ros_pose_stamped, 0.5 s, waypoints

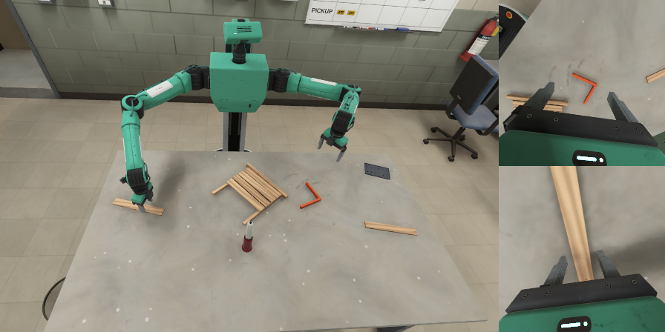R 706 -465 35, 0 -1 -100, -96 28 0, 60. L 562 440 252, 0 0 -100, 80 61 0, 106. Base. Camera 1467 -101 1127, -68 11 -73, 8 99 8
right_pose: {position: {x: 0.7061, y: -0.4653, z: 0.0352}, orientation: {x: 0.600, y: -0.800, z: 0.003, w: 0.003}}
right_gripper: {position: 0.0604}
left_pose: {position: {x: 0.5624, y: 0.4399, z: 0.2522}, orientation: {x: 0.444, y: 0.896, z: 0.001, w: 0.002}}
left_gripper: {position: 0.1059}
base: {forward: 0.0000, left: 0.0000, turn_left: 0.000}

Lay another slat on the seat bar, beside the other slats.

right_pose: {position: {x: 0.7076, y: -0.4693, z: 0.0252}, orientation: {x: 0.600, y: -0.800, z: -0.002, w: 0.003}}
left_pose: {position: {x: 0.5624, y: 0.4400, z: 0.2521}, orientation: {x: 0.444, y: 0.896, z: 0.001, w: 0.002}}
